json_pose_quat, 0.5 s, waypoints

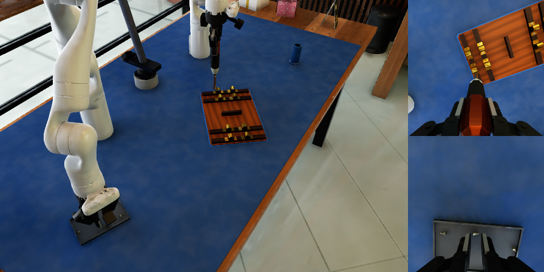R 358 -604 805, 0 0 -100, -28 -96 0, 15. L 289 90 981, 0 1 -100, 34 -94 -1, 30. Camera 875 -877 1617, -40 60 -70, 83 55 0
{"right": {"position": [0.358, -0.604, 0.805], "rotation": [0.001, -0.990, 0.141, 0.002], "gripper": 0.015}, "left": {"position": [0.289, 0.090, 0.981], "rotation": [0.004, -0.985, -0.174, -0.001], "gripper": 0.030}}

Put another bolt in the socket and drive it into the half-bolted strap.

{"right": {"position": [0.358, -0.604, 0.789]}, "left": {"position": [0.289, 0.090, 0.971], "rotation": [0.004, -0.984, -0.175, -0.001], "gripper": 0.000}}
